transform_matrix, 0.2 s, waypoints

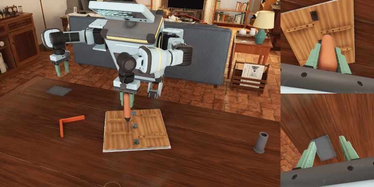R 422 -323 188, 1 1 -100, 99 -17 0, 54. L 618 176 193, 0 0 -100, 0 -100 0, 32. Base. Camera 1484 552 784, -82 -29 -50, -34 94 1
right matrix: 0.172 0.985 0.005 0.422 0.985 -0.172 0.006 -0.323 0.007 0.004 -1.000 0.188; gripper: 0.054
left matrix: 1.000 0.001 0.002 0.618 0.001 -1.000 -0.001 0.176 0.002 0.001 -1.000 0.193; gripper: 0.032
base: 0.000 0.000 0.000

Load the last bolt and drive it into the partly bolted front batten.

right matrix: 0.172 0.985 0.005 0.423 0.985 -0.172 0.006 -0.322 0.007 0.004 -1.000 0.186
left matrix: 1.000 -0.001 0.006 0.619 0.000 -1.000 -0.019 0.176 0.006 0.019 -1.000 0.187; gripper: 0.000
